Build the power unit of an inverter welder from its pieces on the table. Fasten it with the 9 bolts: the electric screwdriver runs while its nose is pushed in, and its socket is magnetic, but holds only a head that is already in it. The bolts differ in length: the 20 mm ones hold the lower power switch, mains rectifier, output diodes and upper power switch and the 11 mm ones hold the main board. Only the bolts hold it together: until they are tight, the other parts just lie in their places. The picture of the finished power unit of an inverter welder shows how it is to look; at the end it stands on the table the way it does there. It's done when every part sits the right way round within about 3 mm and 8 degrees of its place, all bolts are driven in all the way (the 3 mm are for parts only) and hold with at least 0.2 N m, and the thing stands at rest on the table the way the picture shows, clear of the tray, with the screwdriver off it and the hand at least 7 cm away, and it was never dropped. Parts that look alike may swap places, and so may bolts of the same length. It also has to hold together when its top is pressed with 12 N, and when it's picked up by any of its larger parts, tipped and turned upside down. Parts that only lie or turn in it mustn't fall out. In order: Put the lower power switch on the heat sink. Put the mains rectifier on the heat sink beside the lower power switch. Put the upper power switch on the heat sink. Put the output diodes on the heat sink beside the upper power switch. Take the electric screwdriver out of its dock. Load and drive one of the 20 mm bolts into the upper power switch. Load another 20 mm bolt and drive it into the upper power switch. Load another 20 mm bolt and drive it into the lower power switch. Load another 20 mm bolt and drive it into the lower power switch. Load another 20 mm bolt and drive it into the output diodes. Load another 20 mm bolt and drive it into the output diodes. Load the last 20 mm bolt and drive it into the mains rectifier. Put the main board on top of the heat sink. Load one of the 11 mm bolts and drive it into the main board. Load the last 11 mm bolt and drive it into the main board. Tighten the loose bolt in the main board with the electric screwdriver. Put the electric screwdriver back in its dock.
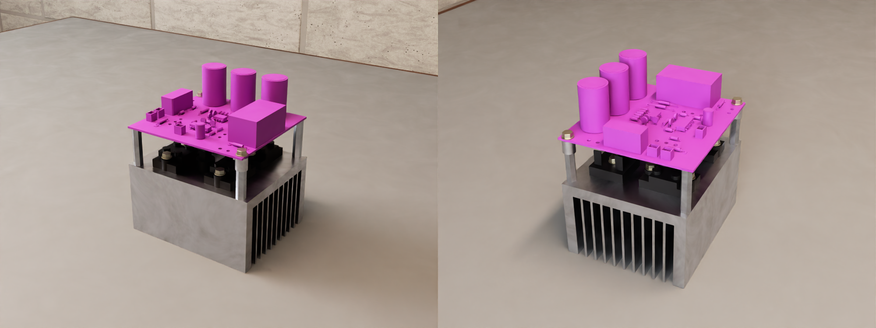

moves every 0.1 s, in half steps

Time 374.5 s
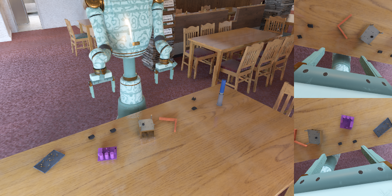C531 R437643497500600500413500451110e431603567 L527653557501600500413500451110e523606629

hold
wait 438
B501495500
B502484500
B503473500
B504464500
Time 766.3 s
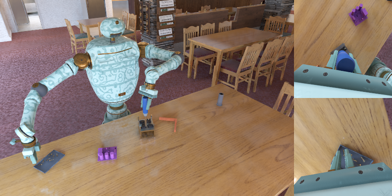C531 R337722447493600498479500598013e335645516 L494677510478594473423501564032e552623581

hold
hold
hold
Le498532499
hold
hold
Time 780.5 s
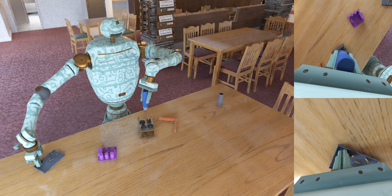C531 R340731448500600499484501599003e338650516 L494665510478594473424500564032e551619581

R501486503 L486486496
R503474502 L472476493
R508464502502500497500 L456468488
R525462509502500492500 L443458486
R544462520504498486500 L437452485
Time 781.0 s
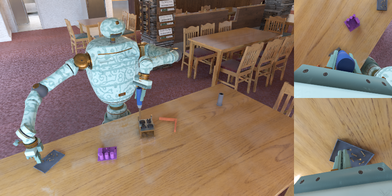C531 R343724449502600500484500599003e335646517 L485659507478594473424500564032e546614575

R567470532506498478500 L439454486
R585476540507498472500 L443456486
R595482543509498468500 L456466488
R599482545510498467500 L470476492
R601482544510498467500 L484486495
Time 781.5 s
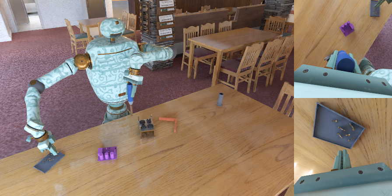C531 R366718459528596507482498598003e330641520 L472649503478594473424500565032e536607568

R603480545508498466500
R601480544508498466500 L499496502
R600478546508498466500 L501496503
R601478544508498466500
R601478542507498467500
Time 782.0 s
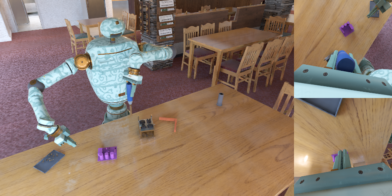C531 R392713470553583514479497598003e329642521 L472649503478594473424500565032e535606568

R600478543507498467500 L502498501501500498500
R597478544507498467500
R597478544507498467500 L499496502
R597476544507500467500
R597476544506500466500
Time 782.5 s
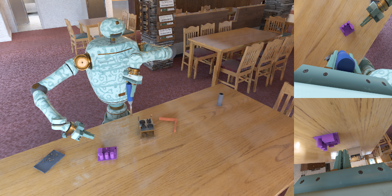C531 R418708482574564520477497597003e331648522 L472649503479594474424501564032e535606568

R596476546506498466500
R597476544507498467500
R597474544507500467500
R595476543507500467500
R593476542506500466500
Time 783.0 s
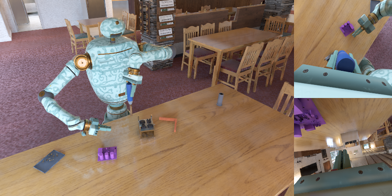C531 R443702493589539524475498597003e338661523 L472649503479594474424501565032e535606568

R592476541506500466500
R591476543506500469500
R587480541506500473500
R583482536504500477500
R571488529503500483500
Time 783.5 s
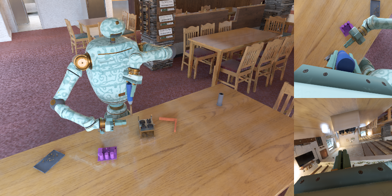C531 R466697503596514526474500597003e351676526 L472649503479594474424501564032e535606568

R557492521
R540494514499500497500
R527498509
R513498505
R503498502
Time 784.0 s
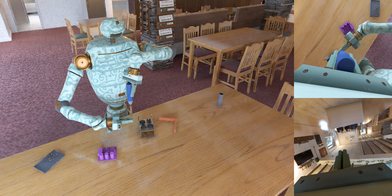C531 R474696505596512526474500597003e358680526 L472649503479594474424501565032e535606568

hold
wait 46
L499500502
L501504503
L502510504
L502514504
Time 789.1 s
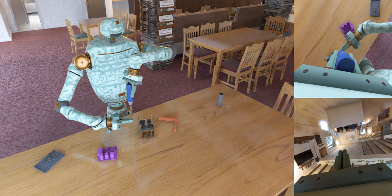C531 R474696505596512526474500597003e358680526 L472650503478594474424501565032e535607568

L502518504
L501518503
L501516503
L499512502
R499496502501500498500 L501510503
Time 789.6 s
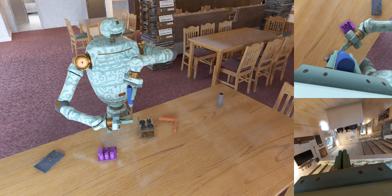C531 R474696505596513526474500597003e358680526 L472655503478594474424500564032e536610568

L499510502
R502494501 L501512503
hold
hold
L499506502
